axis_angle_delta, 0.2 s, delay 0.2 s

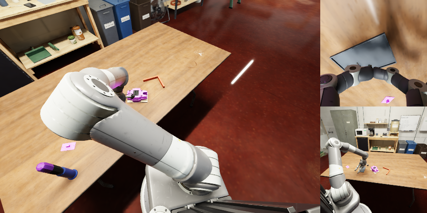R 475 332 59, -9 30 -95, -99 -16 5, 0, tips 0 -11 157, 30 117 163, 0 6 160, -30 117 164. Base. Camera 10 144 747, 56 -11 -82, -19 -98 0

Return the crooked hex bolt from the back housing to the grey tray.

position: -0.3 0.1 -2.7; rotation: 0.75 0.65 -0.10 0.2; thumb: 0.0 0.0 0.0; index: 0.0 0.0 0.0; middle: 0.0 -0.1 0.0; ring: 0.0 0.2 -0.2
